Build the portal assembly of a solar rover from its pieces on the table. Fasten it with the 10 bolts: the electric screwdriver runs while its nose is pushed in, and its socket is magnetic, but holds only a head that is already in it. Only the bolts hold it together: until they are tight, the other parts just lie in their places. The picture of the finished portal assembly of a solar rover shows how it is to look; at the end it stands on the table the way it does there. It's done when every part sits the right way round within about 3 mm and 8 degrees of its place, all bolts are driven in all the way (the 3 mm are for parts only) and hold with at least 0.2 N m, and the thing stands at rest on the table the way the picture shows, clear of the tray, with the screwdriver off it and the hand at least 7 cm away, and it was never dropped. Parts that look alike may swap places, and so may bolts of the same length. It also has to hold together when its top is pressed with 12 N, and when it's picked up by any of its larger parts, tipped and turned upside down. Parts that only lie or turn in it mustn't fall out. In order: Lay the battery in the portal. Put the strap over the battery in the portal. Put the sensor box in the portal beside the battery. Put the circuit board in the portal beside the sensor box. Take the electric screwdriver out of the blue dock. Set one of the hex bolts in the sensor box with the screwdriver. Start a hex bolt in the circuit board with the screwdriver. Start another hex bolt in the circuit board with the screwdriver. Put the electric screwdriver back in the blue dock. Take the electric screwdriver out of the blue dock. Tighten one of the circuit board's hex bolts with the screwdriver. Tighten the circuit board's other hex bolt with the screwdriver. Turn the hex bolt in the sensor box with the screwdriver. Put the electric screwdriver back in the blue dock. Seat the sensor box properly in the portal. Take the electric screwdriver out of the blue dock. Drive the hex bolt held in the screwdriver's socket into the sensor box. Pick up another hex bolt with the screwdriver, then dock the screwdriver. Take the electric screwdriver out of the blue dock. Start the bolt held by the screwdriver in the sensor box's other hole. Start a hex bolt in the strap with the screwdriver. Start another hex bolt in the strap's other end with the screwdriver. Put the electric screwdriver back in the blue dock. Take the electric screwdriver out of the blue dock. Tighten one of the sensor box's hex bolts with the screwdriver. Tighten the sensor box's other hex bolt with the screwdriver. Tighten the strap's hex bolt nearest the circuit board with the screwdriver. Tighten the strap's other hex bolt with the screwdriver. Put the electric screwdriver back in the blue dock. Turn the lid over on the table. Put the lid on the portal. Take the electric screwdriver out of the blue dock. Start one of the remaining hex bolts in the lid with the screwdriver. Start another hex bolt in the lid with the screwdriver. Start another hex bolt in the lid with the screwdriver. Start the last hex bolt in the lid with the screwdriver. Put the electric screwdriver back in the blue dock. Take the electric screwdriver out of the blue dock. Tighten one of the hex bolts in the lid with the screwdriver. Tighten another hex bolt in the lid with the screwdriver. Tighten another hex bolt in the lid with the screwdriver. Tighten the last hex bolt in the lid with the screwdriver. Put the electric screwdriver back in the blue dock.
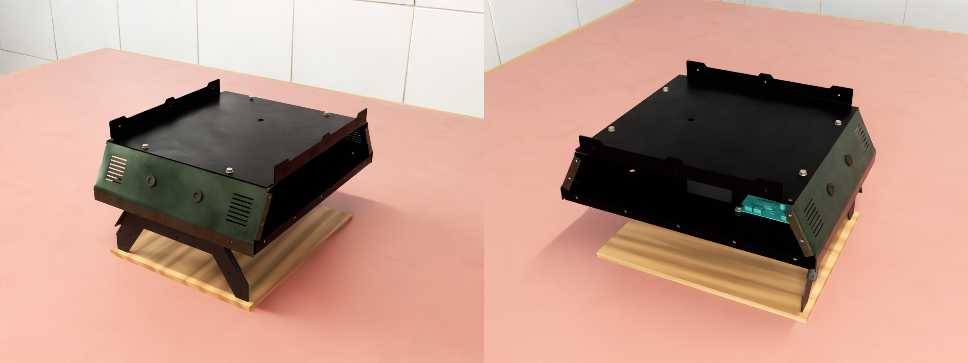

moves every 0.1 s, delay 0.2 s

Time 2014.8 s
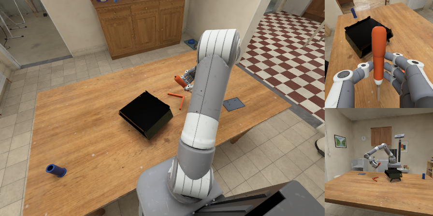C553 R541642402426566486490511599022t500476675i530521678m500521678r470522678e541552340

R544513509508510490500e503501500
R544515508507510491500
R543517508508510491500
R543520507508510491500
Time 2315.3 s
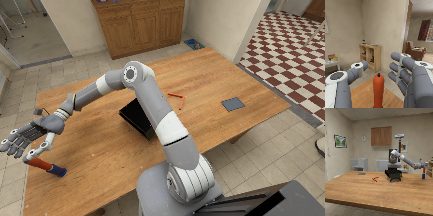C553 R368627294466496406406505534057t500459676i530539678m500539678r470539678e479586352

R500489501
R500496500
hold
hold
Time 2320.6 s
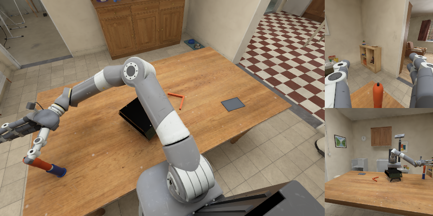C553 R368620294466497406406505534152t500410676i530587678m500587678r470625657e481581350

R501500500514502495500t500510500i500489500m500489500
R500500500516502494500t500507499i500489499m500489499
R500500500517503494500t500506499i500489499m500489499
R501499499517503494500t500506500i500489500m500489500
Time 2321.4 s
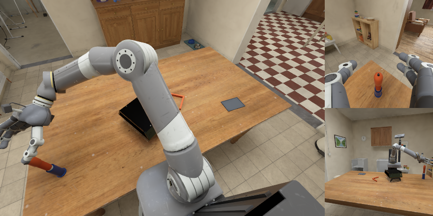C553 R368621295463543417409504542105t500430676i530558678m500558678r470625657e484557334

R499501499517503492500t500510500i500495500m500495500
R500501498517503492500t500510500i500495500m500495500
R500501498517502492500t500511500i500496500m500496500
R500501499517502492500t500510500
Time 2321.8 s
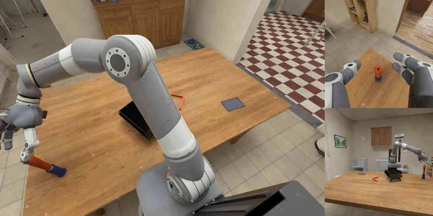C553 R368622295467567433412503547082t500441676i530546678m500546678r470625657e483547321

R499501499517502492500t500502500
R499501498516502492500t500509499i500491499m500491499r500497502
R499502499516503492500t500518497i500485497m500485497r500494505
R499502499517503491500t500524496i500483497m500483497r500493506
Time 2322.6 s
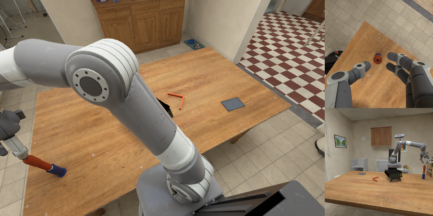C553 R368624295485596476416500554048t500463674i530534677m500534677r470621660e476542300

R500511498512502492500
R499518500509501495500
R500526500506500497500
R501532498
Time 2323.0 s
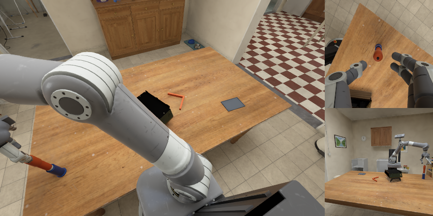C553 R368628295497600496418499557063t500456676i530542678m500542678r470624657e469544293

R502536499
R501536500500500500500
R500536500
R499535500
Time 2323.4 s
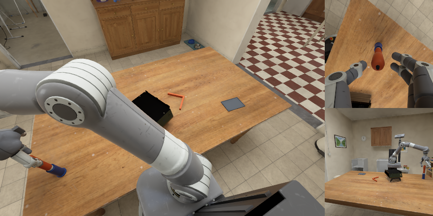C553 R369642295499600500418499557063t500455676i530542678m500542678r470624657e465547292

R500529501
R501521500
R500511500
R500504500
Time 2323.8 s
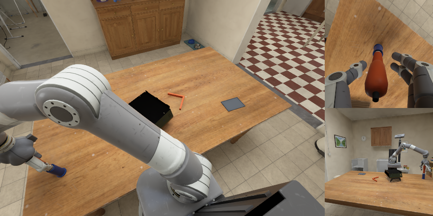C553 R368657295499600500418499557063t500455676i530542678m500542678r470624657e461551294

hold
hold
hold
hold
hold
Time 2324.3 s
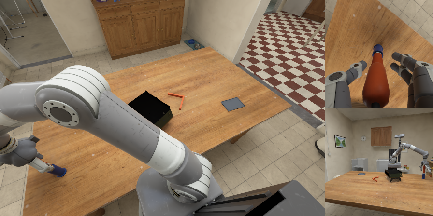C553 R368659295499600500418499557063t500455676i530542678m500542678r470624657e460552294

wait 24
R500502500t500502500i500499500m500499500
R500505499t500509499i500494500m500494500r500497503
R500506498t500516497i500488498m500488498r500495505
R501506499t500519495i500485497m500485497r500492506
R501504500t500495501i500503501m500503501r500502498
hold
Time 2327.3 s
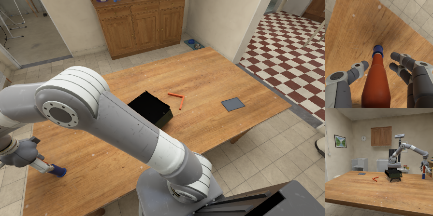C553 R368660294499600500418499557050t500463675i530536677m500536677r470622659e460552294

Rr500506495
Rt500503501i500496500m500496500
Rt500505500i500495500m500495500
Ri500495500m500495500
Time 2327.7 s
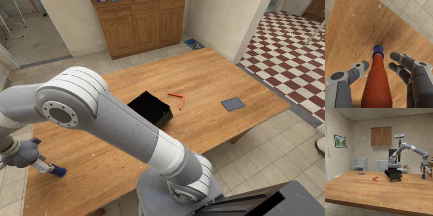C553 R368661294499600500418499557055t500460676i530538678m500538678r470623658e459552294

Rt500505500i500495500m500495500
Rt500505500i500495500m500495500
Rt500505500i500495500m500495500
Rt500505500i500495500m500495500
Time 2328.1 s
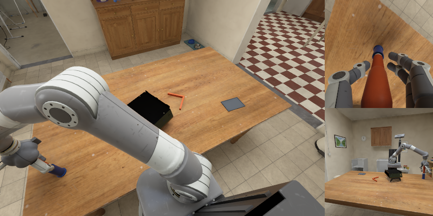C553 R368661294499600500418499557044t500465676i530532678m500532678r470624657e459552294

Rt500505500i500495500m500495500
Rt500505500i500495500m500495500
Rt500505500i500495500m500495500
Rt500499500i500495500m500495500
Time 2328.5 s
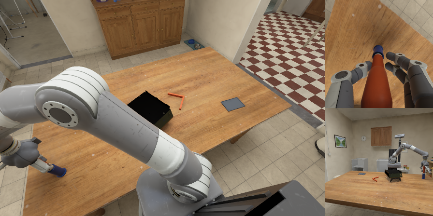C553 R368661294499600500418499557031t500471676i530526678m500526678r470624657e459552294

Rt500499500i500495500m500495500
Ri500495500m500495500
Ri500495500m500495500
Ri500495500m500499500
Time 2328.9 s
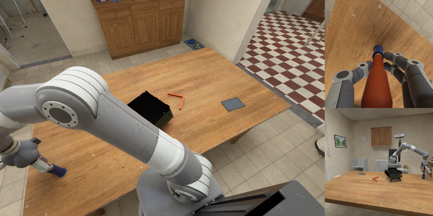C553 R368661294499600500418499557024t500472676i530520678m500520678r470624657e459552294

Ri500495500
R500500500500500499500i500495500
Ri500495500
Ri500495500
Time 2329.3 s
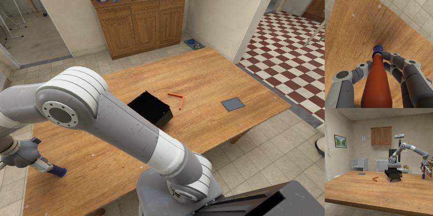C553 R368661294499600500418499557023t500472676i530514678m500519679r470624657e459552294

Rt500505499i500497499m500496499
Rt500515495i500490495m500488495r500495504
Rt500525490i500483491m500480492r500493506
Rt500526488i500482490m500478490r500492506
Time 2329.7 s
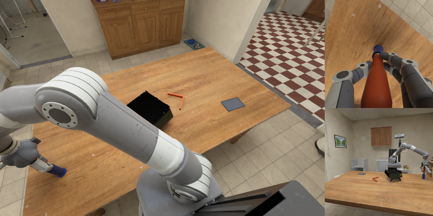C553 R368661294500600500418500557021t500473676i530510678m500518678r470624657e459553294

Rt500526489i500482492m500478491r500492506
Ri500483492r500492506
Rr500492505
Rr500492505
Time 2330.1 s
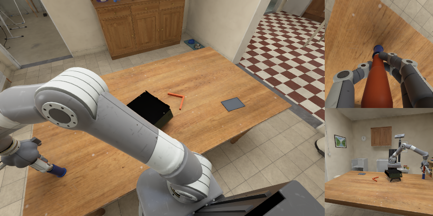C553 R368661294500600500418500557018t500476675i530507677m500517678r470614665e459553294

Rr500492505
Rr500492505
Rr500492504
Rr500492504
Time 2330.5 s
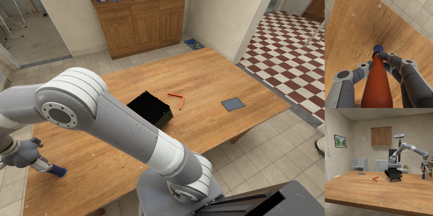C553 R368661294500600500418500557018t500476675i530507677m500517678r470605671e459553294

Rr500494503
hold
hold
hold
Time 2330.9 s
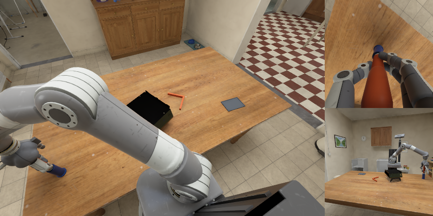C553 R368661294500600500418500557018t500476675i530507677m500517678r470595676e459553294

hold
hold
hold
Ri500484492m500478490
hold
hold
hold
hold
hold
hold
hold
hold
hold
hold
hold
hold
hold
hold
hold
hold
hold
hold
Rm500477490
hold
hold
hold
Ri500485493
hold
hold
hold
hold
hold
hold
hold
hold
hold
hold
hold
hold
hold
hold
hold
hold
hold
hold
hold
hold
hold
hold
hold
hold
hold
hold
hold
hold
hold
hold
hold
hold
hold
Rt500526489
hold
hold
hold
hold
hold
Ri500486494
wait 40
R500493500
R500484500m500476489
R500472500
R501465499
R500463499
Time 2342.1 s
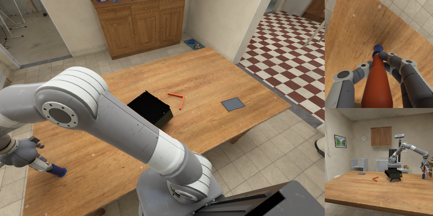C553 R368658295500600500418500557018t500476675i530507677m500517678r470595676e460552294

R500464500
R504465502500499500500
R510465505500498500500
R522468510500495500500
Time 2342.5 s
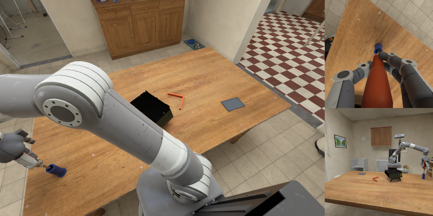C553 R368643294499600500418499557018t500476675i530507677m500517678r470595676e464548292

R533473515500491500500
R541477518500490500500
R543479519500489499500
R544482519500489499500
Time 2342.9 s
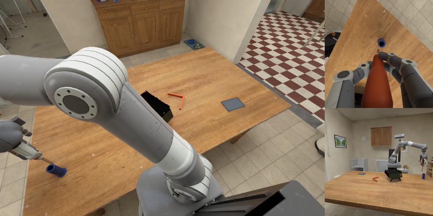C553 R377630298499600500413499550018t500476675i530507677m500517678r470595676e475540292

R545485520500489499500
R546488519499489499500
R546489518499488499500
R545490519500488499500
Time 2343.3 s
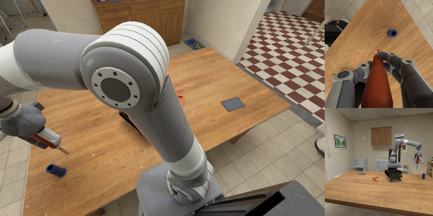C553 R397622307498600501406498535018t500476675i530507677m500517678r470595676e493531289

R544491520500489499500
R545492521500489499500
R546493522500488499500
R546493523500488499500
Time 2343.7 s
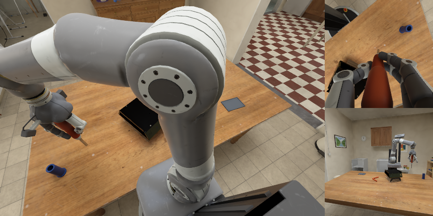C553 R416618315498600500402498517018t500476675i530507677m500517678r470595676e508526283

R545494524500488499500
R544494522500489499500
R545493519500489498500
R546493519500488498500
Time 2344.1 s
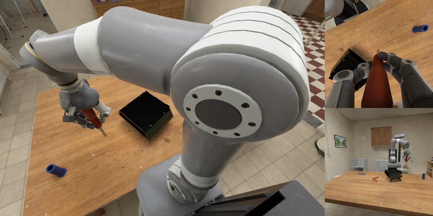C553 R436615325498600500400498499018t500476675i530507677m500517678r470595676e520524274

R546495522500488499500
R547499523500489499500
R547502522500489499500
R546506523500488499500
